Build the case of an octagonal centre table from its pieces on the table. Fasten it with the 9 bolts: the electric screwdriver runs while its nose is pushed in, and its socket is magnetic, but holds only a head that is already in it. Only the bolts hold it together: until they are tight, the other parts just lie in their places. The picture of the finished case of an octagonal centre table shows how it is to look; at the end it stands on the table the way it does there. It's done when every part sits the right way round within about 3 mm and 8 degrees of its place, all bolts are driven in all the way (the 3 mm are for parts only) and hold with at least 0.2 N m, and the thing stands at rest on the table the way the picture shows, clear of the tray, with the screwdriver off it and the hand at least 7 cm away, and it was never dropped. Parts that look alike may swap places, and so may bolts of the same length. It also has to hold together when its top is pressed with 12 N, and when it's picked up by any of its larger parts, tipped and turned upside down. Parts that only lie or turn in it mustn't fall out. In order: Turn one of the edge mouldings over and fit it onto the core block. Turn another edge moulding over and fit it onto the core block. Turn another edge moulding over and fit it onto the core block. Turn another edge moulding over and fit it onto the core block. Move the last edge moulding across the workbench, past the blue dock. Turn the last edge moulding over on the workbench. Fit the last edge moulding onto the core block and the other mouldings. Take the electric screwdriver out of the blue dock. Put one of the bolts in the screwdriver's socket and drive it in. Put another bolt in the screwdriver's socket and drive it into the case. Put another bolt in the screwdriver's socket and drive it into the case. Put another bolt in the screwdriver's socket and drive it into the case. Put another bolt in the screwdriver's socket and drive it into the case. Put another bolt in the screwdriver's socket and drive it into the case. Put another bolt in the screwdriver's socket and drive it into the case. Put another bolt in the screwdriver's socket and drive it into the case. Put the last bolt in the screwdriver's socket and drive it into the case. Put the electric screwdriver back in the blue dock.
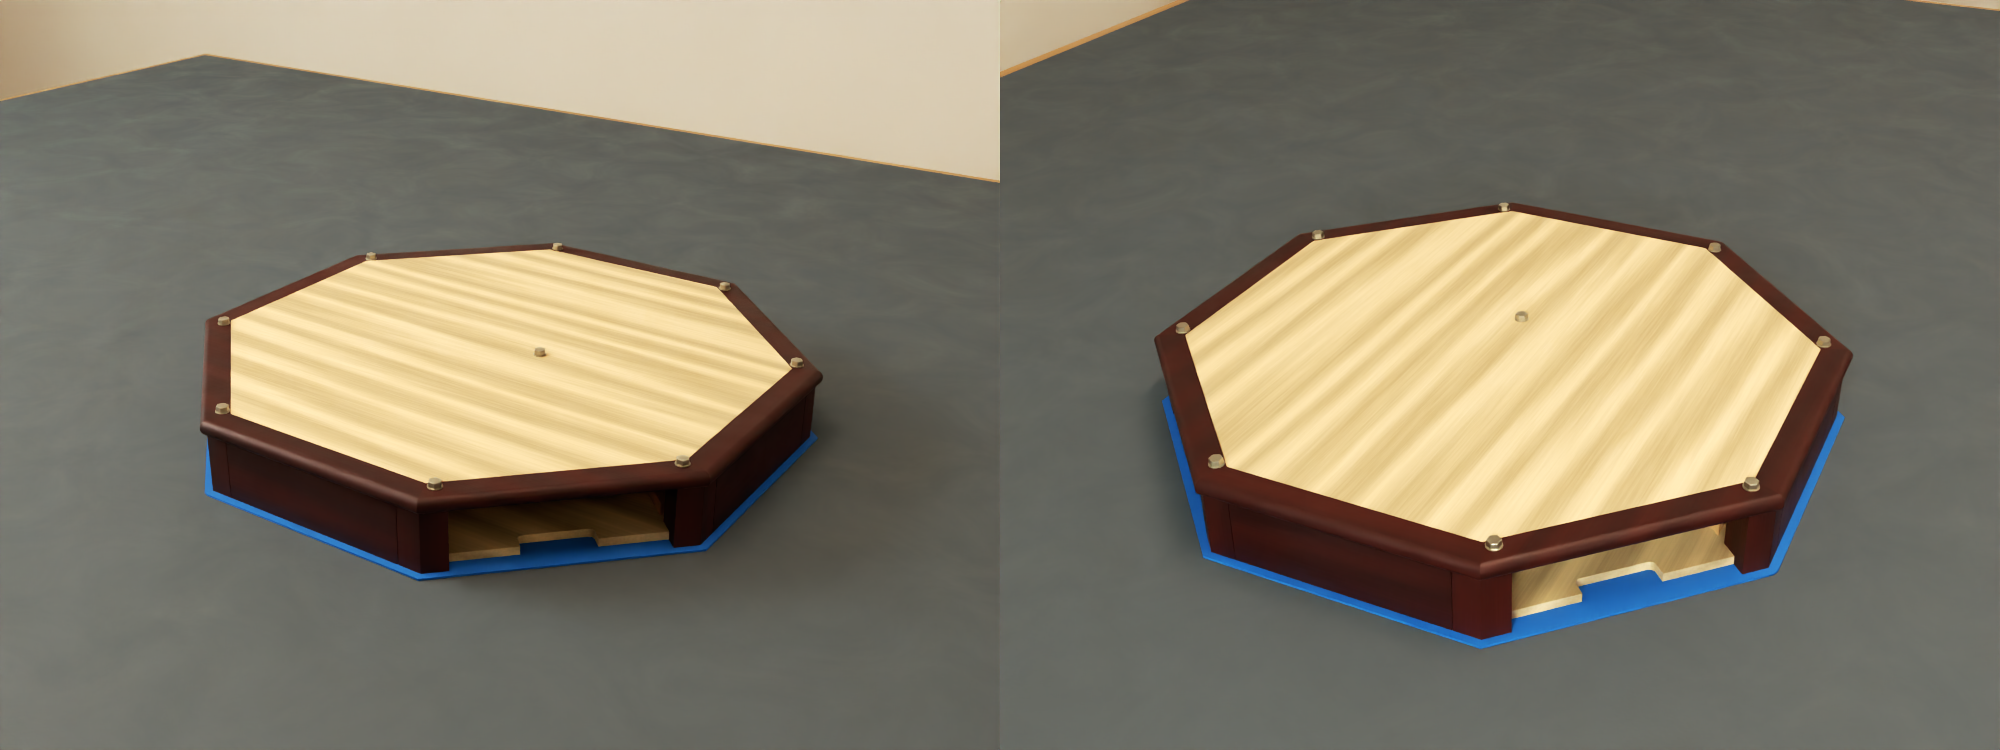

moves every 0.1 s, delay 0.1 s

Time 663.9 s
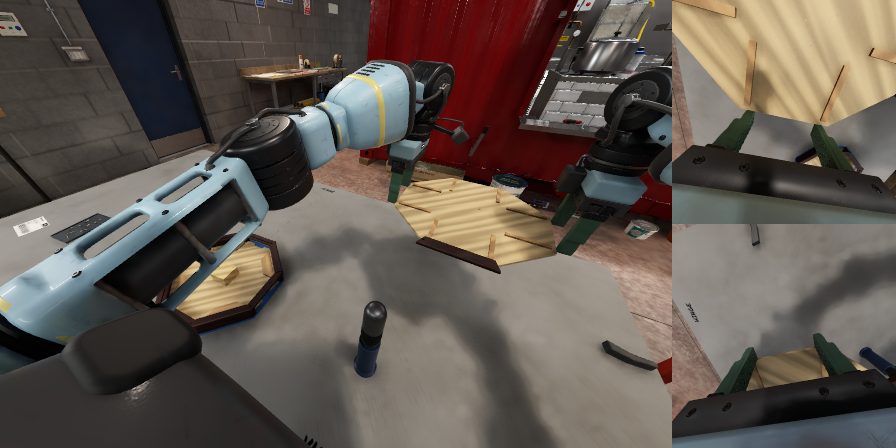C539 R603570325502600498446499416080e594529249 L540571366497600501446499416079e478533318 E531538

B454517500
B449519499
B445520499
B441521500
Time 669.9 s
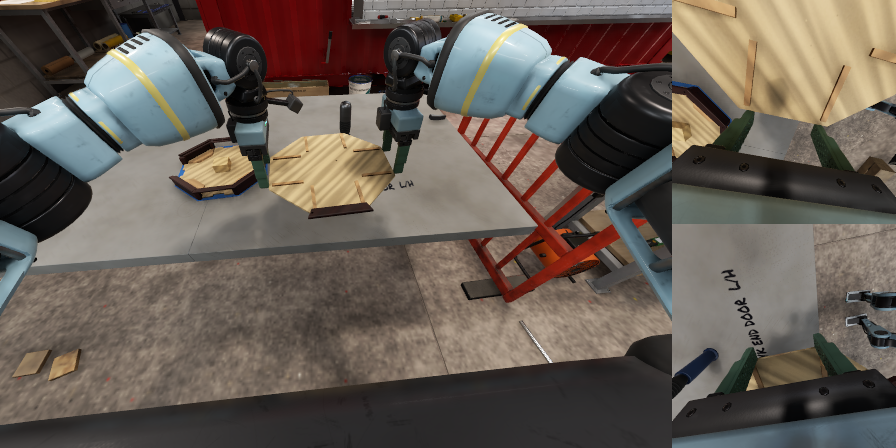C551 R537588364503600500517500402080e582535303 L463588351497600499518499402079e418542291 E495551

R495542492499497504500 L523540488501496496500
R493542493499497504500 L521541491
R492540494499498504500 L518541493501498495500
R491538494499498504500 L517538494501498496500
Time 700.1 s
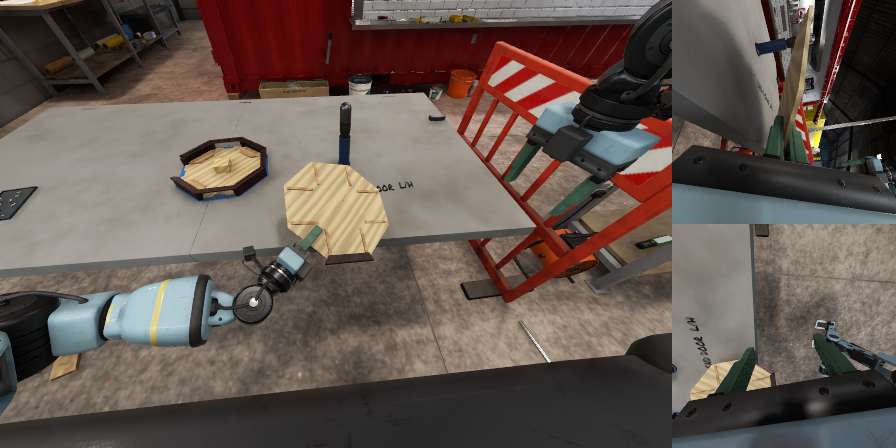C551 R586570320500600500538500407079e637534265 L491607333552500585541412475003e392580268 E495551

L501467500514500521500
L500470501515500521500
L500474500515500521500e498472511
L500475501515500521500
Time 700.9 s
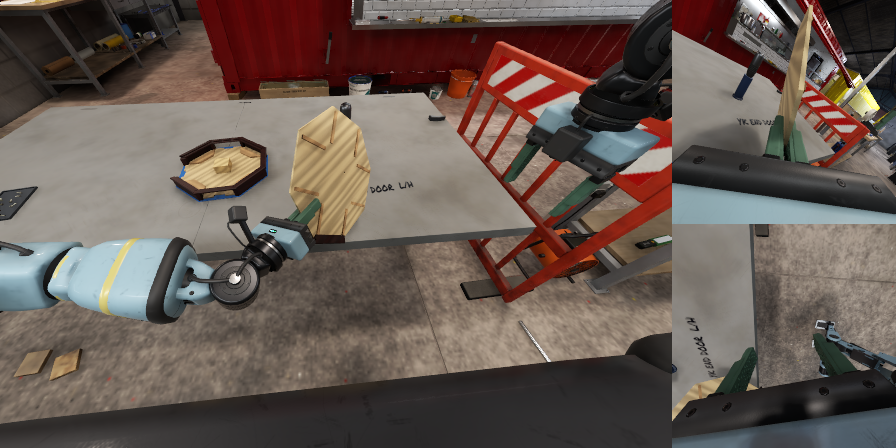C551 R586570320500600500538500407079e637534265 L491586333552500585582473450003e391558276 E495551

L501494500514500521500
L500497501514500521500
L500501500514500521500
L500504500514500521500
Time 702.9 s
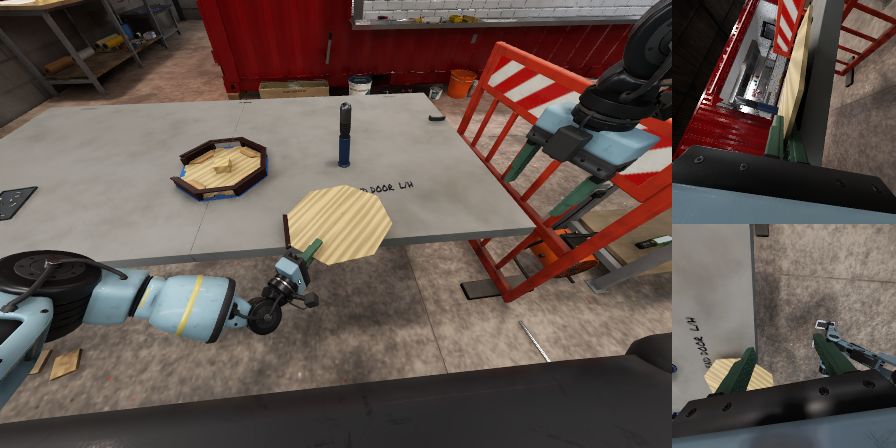C551 R586570320500600500538500407079e637534265 L491626333553500585503600499003e404577278 E495551

L500504500
L501501500501500500500
hold
hold
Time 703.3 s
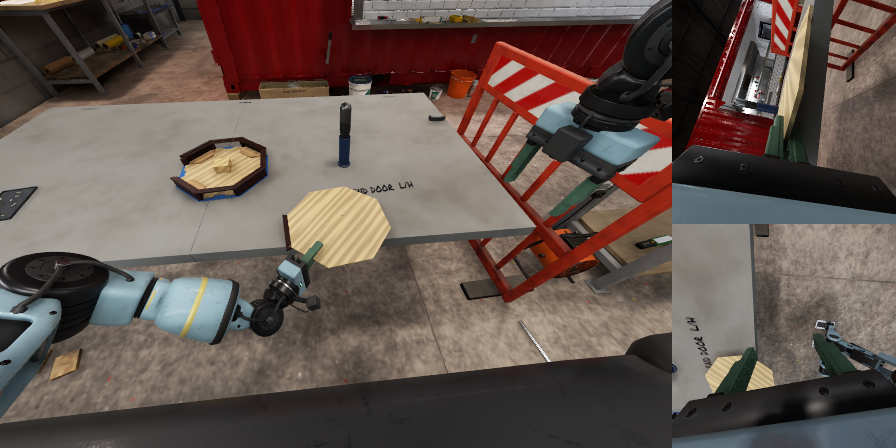C551 R586570320500600500538500407079e637534265 L492627333552500585500600500003e405577278 E495551

hold
hold
L499499500501500500500
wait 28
L500501500
L500502500
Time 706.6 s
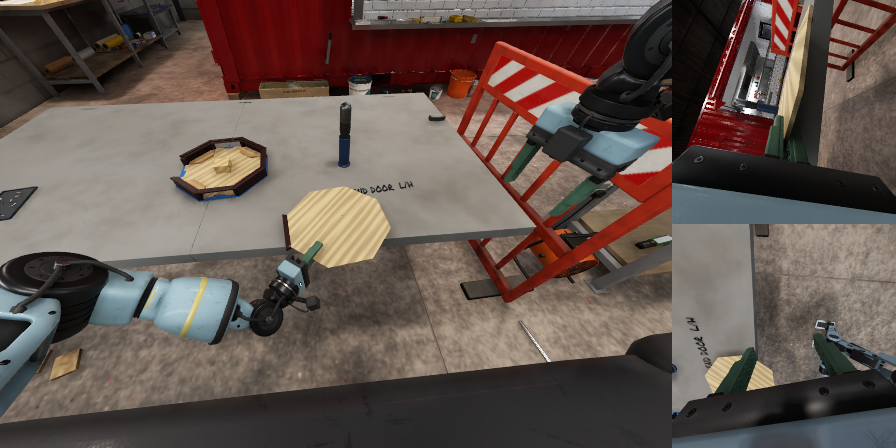C551 R586570320500600500538500407079e637534265 L491627333552500585500600500003e405577278 E495551

L500503500
L500504500
L500504500
L500504500
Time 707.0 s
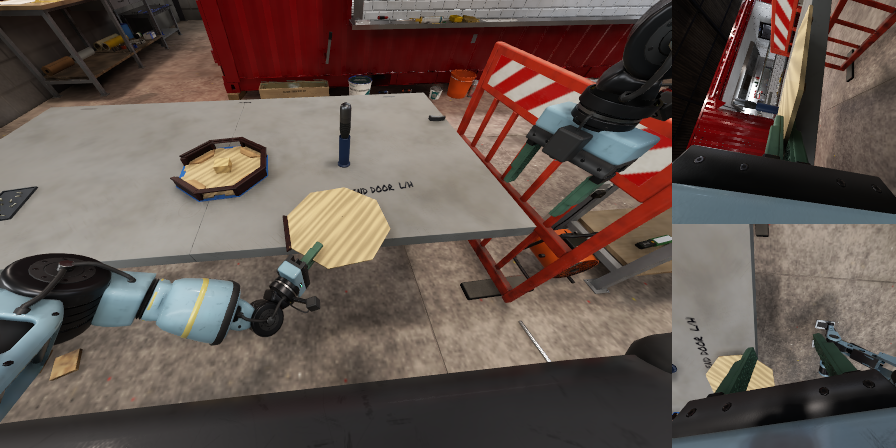C551 R586570320500600500538500407079e637534265 L491629333552500585500600500003e405579278 E495551

L500504500
L500503499
hold
L500500500500500500500
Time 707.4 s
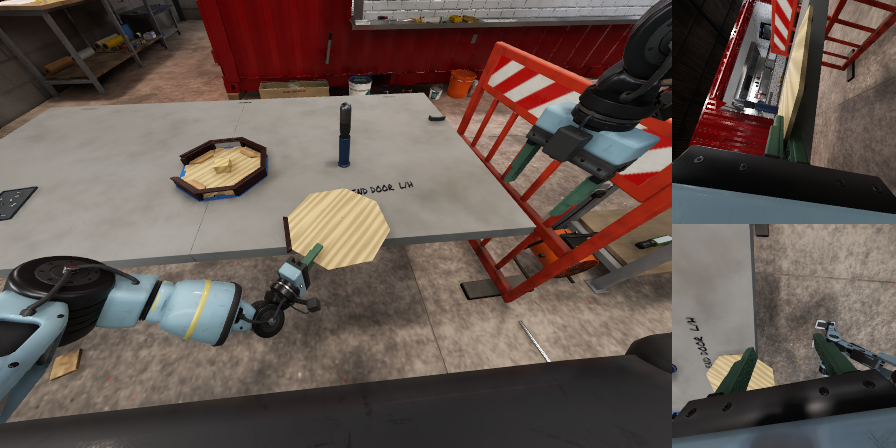C551 R586570320500600500538500407079e637534265 L491630333552499585500600502003e406580278 E495551

hold
hold
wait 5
L500500500499500500509
hold
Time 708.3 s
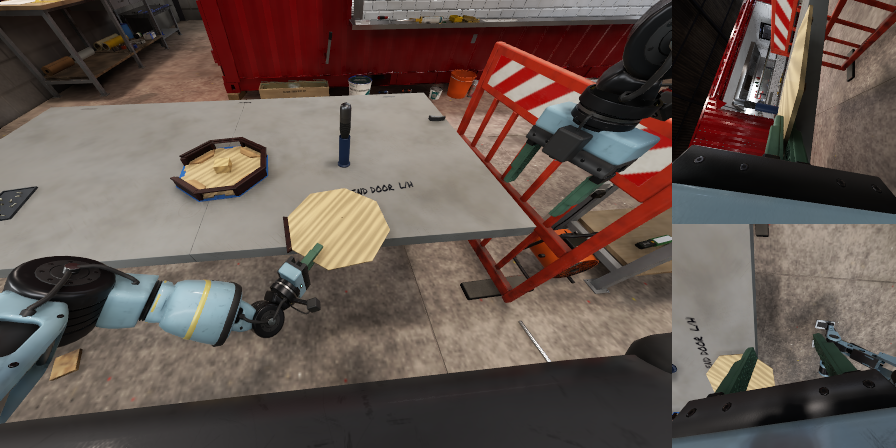C551 R586570320500600500538500407079e637534265 L491630333552499585500600501003e406579278 E495551

L500501500500500500514
L500501500500500500507
hold
L500499500
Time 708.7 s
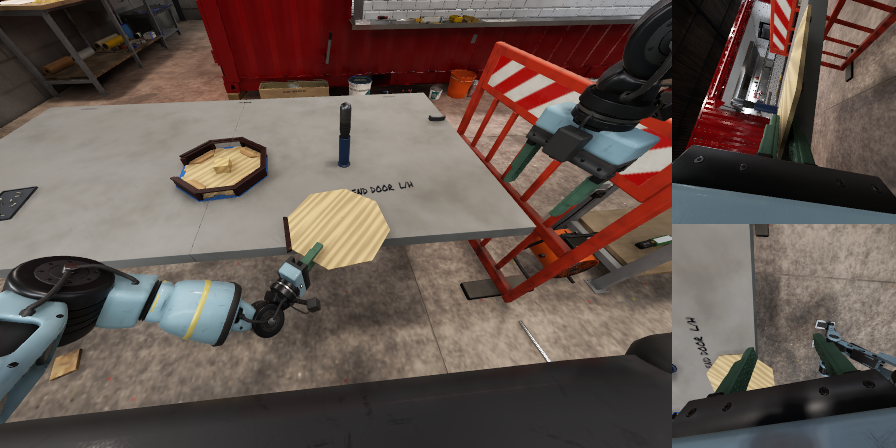C551 R586570320500600500538500407079e637534265 L491630333552500585500600500011e406579278 E495551

L500499500500500500511
hold
hold
hold
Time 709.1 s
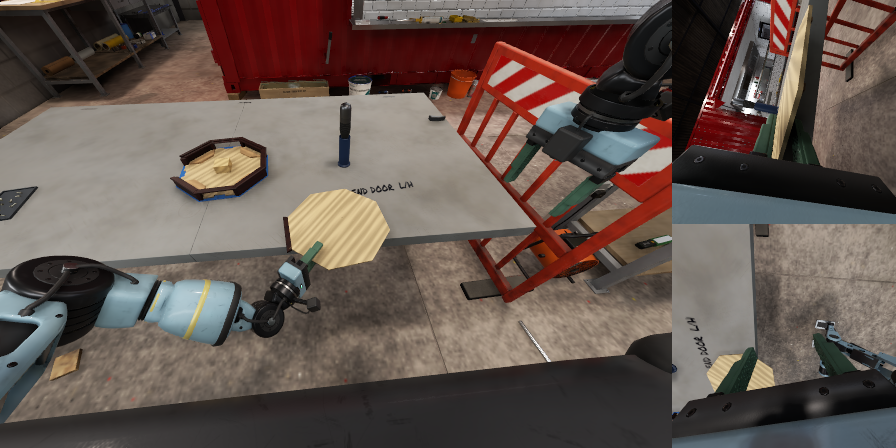C551 R586570320500600500538500407079e637534265 L491630333552500585500600500022e405579278 E495551

L500500499500500500512
L499500498
L497501496500500500508
L495501492e492504493
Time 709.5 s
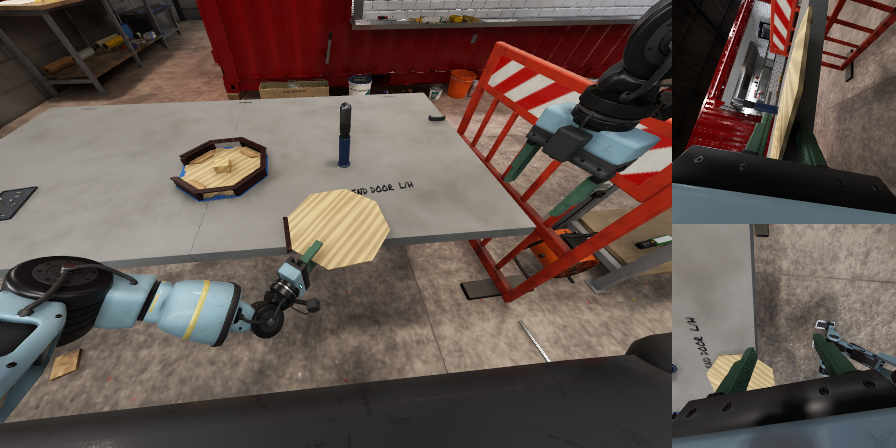C551 R586570320500600500538500407079e637534265 L491630332552500585500600500041e405579277 E495551

L492500487500500500503
L488499482
L487496478
L486490478
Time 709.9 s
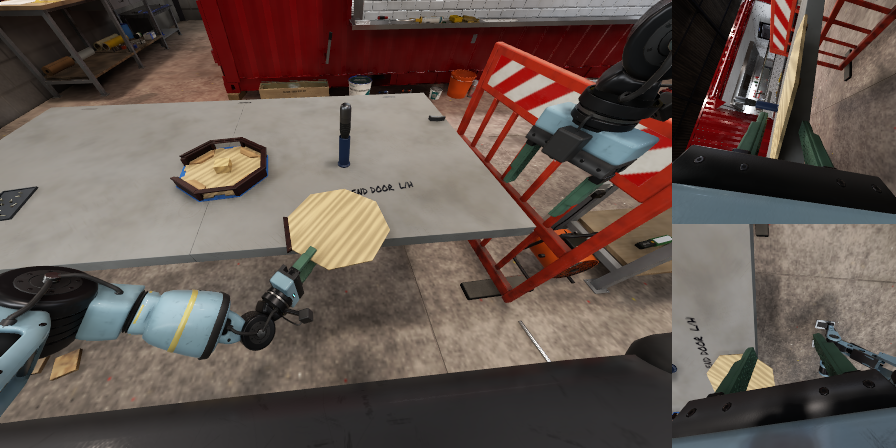C551 R586570320500600500538500407079e637534265 L486629325552500585500600500044e399580273 E495551

L487482480
L489473484
L492470488
L495470492e486482498
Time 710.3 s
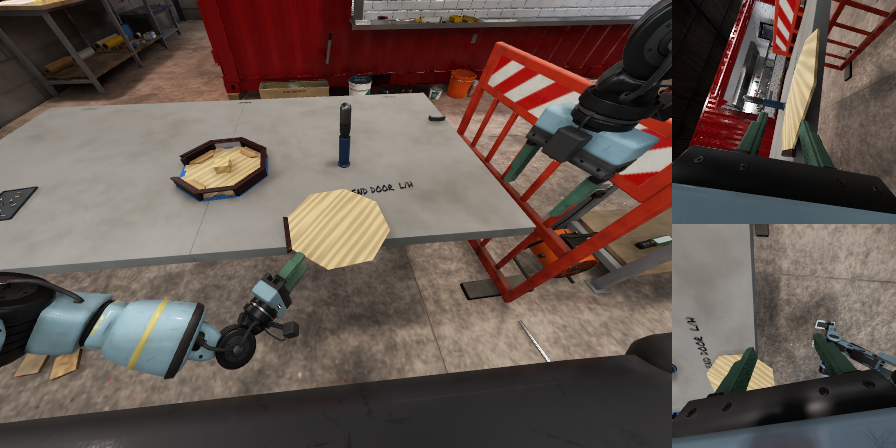C551 R586570320500600500538500407079e637534265 L481619317552500585500600500044e390574269 E495551

L497475494
L498482496
L499489498
hold
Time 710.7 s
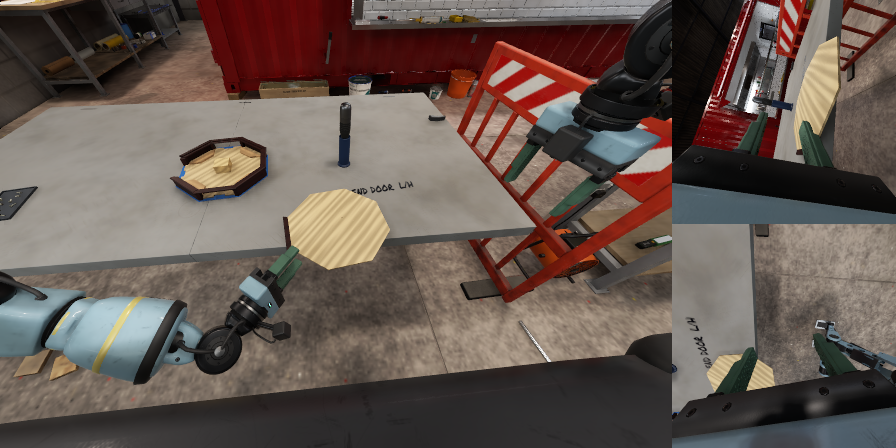C551 R586570320500600500538500407079e637534265 L480610315552500585500600500044e386569269 E495551

hold
hold
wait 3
L501500500500501499500
L504499500499502498500
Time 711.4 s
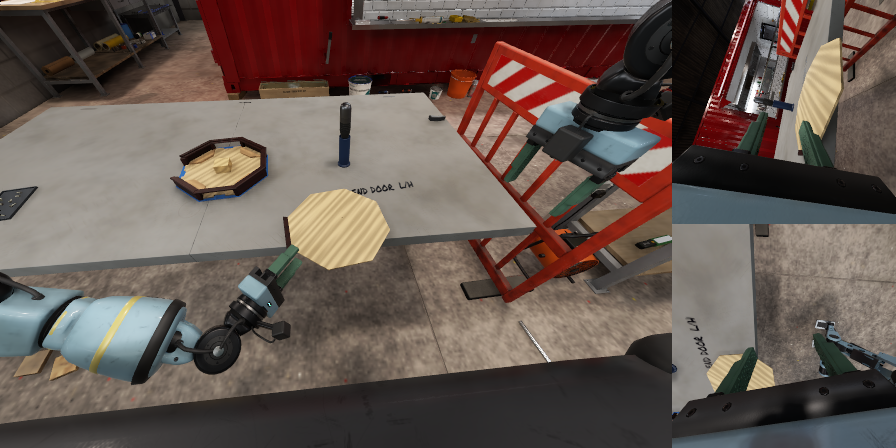C551 R586570320500600500538500407079e637534265 L480610315553500585500600500044e386569269 E495551

L507498499498504498500
L510496498498506497500
L512496498497507496500
L515496497495508495500
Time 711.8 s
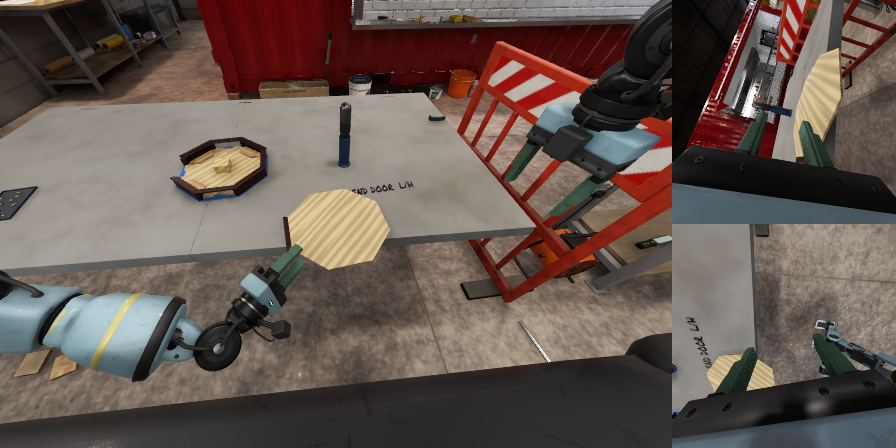C551 R586570320500600500538500407079e637534265 L484609315558500581504600497044e387568269 E495551

L518495496494510494500e500499500
L519494494493511494500
L520493493492512494500
L521493491491514495500e500497501
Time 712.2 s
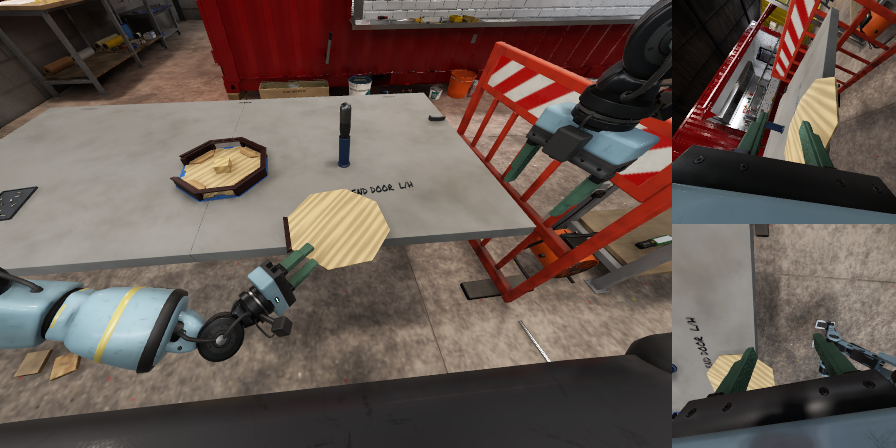C551 R586570320500600500538500407079e637534265 L492607313570502571512598486044e387567270 E495551

L521493490490514495500
L521494488489515496500e500496501
L521493487488516497500
L519495486486515499500e500495501
